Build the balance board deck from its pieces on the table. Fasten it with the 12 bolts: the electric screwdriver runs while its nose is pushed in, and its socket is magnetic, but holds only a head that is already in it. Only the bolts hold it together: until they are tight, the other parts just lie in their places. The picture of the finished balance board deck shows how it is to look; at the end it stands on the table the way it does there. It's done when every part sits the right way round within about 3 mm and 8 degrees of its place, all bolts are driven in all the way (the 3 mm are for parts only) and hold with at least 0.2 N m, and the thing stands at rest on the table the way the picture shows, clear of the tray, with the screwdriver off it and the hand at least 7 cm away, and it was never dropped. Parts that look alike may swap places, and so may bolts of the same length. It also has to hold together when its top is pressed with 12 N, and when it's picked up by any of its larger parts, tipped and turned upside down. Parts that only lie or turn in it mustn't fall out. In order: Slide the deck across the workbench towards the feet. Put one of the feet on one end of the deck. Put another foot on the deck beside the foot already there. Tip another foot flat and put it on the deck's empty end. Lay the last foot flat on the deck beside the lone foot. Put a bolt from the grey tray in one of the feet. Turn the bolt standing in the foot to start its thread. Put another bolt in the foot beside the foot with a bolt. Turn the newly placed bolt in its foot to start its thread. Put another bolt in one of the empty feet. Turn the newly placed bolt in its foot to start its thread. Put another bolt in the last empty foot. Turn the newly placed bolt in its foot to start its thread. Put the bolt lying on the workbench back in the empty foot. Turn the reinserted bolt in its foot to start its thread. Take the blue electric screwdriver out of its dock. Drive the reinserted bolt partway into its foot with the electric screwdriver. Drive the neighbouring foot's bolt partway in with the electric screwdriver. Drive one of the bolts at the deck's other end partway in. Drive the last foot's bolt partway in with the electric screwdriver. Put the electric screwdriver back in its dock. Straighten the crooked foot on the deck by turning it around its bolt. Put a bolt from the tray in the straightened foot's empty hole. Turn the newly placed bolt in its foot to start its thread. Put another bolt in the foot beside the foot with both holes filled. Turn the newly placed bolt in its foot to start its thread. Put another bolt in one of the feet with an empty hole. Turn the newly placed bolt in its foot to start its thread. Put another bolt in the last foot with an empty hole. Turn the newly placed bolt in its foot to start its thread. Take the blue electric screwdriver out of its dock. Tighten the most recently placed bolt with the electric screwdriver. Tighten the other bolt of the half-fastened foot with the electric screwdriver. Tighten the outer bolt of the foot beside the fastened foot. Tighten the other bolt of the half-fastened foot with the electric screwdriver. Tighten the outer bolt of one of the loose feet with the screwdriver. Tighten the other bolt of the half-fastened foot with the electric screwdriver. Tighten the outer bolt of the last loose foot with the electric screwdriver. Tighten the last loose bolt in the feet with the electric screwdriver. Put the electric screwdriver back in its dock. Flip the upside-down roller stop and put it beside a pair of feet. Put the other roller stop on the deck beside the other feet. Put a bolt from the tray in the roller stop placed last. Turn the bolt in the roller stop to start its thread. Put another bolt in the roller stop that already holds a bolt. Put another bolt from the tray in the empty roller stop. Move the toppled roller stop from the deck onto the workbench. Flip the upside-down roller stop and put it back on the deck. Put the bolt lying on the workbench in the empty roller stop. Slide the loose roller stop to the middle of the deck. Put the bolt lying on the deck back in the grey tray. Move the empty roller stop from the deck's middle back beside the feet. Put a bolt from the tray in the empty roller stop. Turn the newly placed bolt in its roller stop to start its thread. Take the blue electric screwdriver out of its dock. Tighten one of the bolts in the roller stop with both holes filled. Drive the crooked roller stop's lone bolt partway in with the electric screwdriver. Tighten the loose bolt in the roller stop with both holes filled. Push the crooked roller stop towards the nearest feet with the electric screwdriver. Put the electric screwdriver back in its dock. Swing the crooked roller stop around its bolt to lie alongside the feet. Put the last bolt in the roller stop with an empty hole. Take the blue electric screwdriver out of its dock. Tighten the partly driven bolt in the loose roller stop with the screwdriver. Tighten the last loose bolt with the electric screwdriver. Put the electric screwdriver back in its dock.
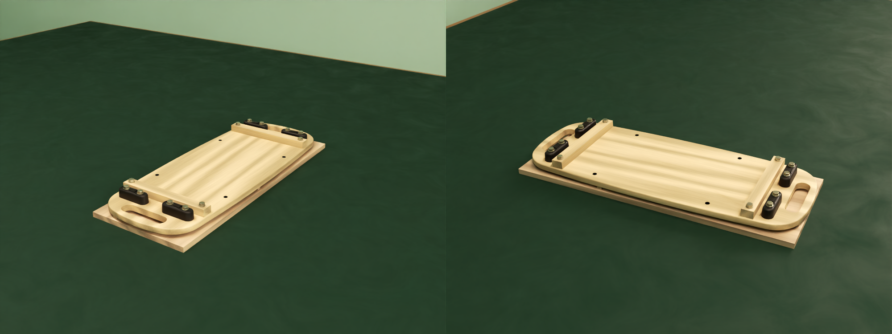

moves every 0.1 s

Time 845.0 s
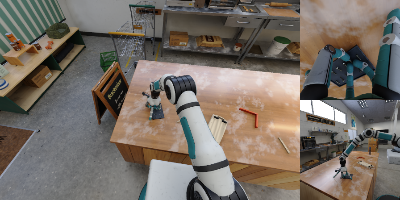C551 R507722407495600500599505509012t500486632i612463630m509512633r492512633l387464629e529589336

Ri501500499m499498500r501498500
Rt500502499i500501500m499498499r501498499l501500501
R500500499i497501503m498498498r502498498l504501504
Rt500502498i495502504l506501505
Ri496501504l506502505
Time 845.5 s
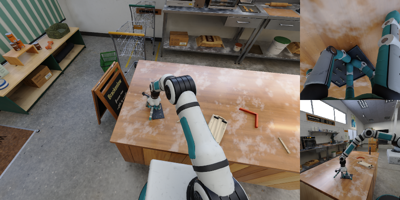C551 R507722407495600499599505509006t500490631i609465633m507509632r493509632l390464632e529589336

R501497499i496501503l505501504
R501494499t500501500i495502504l505502504
R501491499l505502504
R501490499i496501503
R501492499l503501502
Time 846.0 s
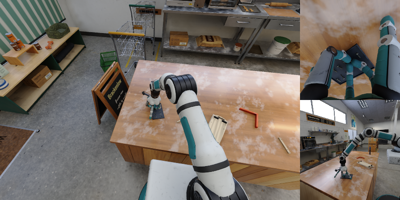C551 R507719407495600500599505509005t500490631i603467638m507509632r493509632l397467638e529587335

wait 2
Rl502500501
hold
Rl502501501
R501497499l502501501
R503489497t500499500l501500500
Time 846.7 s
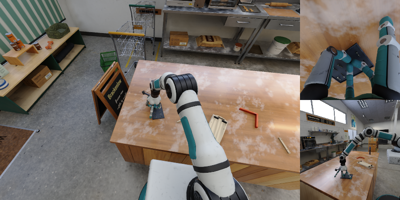C551 R507718407495600500599505509005t500490631i601467639m507509632r493509632l402468640e529587335

R506479494m498500500l499500499
R513472490500498500500t500499501i501500499r502500500l498499499
R520470486499495500500m499500500r501500500l497499498
R527477480499485499500
R533488475498472497500l498499499
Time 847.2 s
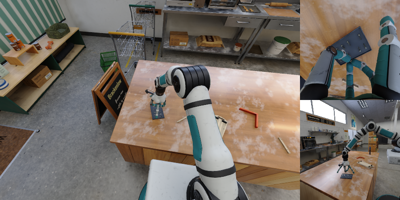C551 R517706400496600498597504526006t500489632i602467638m507509632r493509632l400467639e534573330

R501499499500500500500t500501499l498499499
hold
Rr501499499l499500499
hold
hold
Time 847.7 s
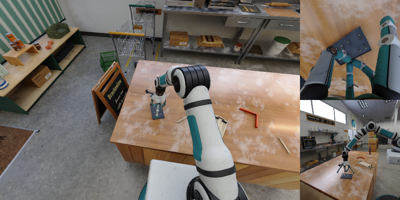C551 R515706401496600499598505520005t500490631i602467638m507509632r493508632l398467637e534573330

hold
R499499500
R496500502500504500500i501500499
R495500502501506500500
R508498492500493499500
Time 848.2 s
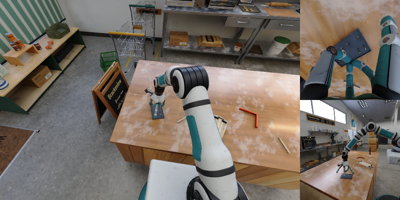C551 R514706402496600499599504515005t500490631i603467637m507509632r493508632l397467637e533574330

R525494479499476498500
R536494472498464497500
R539497469497459497500
R539500469496458497500
R539499470495458497500
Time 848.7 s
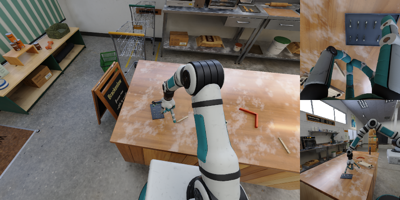C551 R533705387504600494565502576005t500490631i603467637m507509632r493508632l397467637e540565326

R539499470494457498500
R539499469492457498500
R540499469491460498500
R540498469490463497500
R540499469487466495500
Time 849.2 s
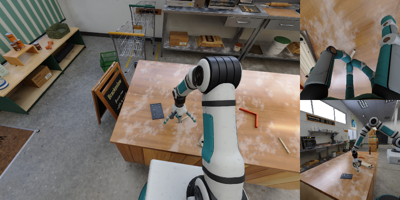C551 R552705372513598486502513599005t500490631i603467637m507509632r493508632l397467637e547560322

R540500469485470492500
R540500469483474491500
R540499469482476490500
R540500469480478490500
R540500469479479490500
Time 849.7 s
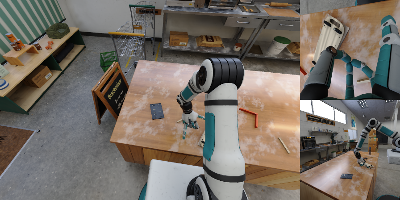C551 R577705353541585467458550576005t500490631i603467637m507509632r493508632l397467637e551562324

R540501470478480491500
R541501470477481492500
R540502470480485493500
R537501470484489495500
R531500474491494497500
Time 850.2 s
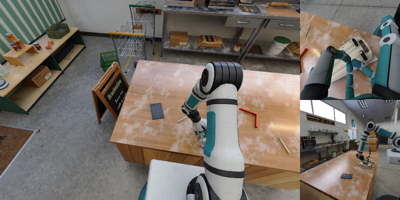C551 R598705337560566454448575540005t500490631i603467637m507509632r493508632l397467637e556569329

R525501479496498498500
R517501486
R510500491
R505499496
hold
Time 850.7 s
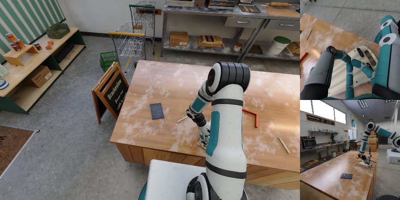C551 R604706332561564454449577539005t500490631i603467637m507509632r493508632l397467637e561569328

hold
hold
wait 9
R500502491
R500505480501499500500
R500507477
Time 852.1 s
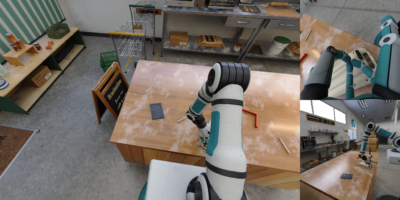C551 R604707328562564454449577539005t500490631i603467637m507509632r493508632l397467637e562569328

R500509483
R500511490
R501512496
R501509498
hold
